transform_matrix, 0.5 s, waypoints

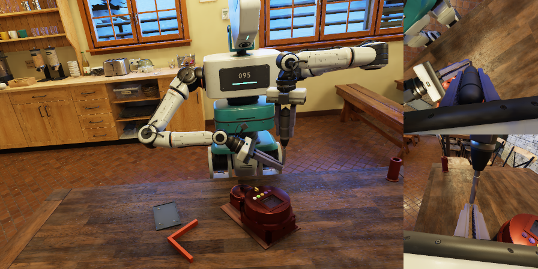R 325 105 150, 23 86 -46, 97 -26 0, 7. L 328 122 295, 0 -1 -100, 46 89 0, 36. Base. Camera 1256 -121 718, -91 -7 -40, -3 99 -10
right matrix: 0.116 0.966 0.233 0.325 0.446 -0.260 0.856 0.105 0.887 0.004 -0.461 0.150; gripper: 0.007
left matrix: -0.889 0.458 0.003 0.328 0.458 0.889 -0.005 0.122 -0.005 -0.003 -1.000 0.295; gripper: 0.036
base: 0.000 0.000 0.000

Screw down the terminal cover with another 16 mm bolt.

right matrix: 0.135 0.963 0.232 0.320 0.443 -0.268 0.856 0.076 0.887 -0.013 -0.462 0.150; gripper: 0.009
left matrix: -0.889 0.458 0.004 0.328 0.458 0.889 -0.005 0.122 -0.006 -0.003 -1.000 0.297; gripper: 0.000
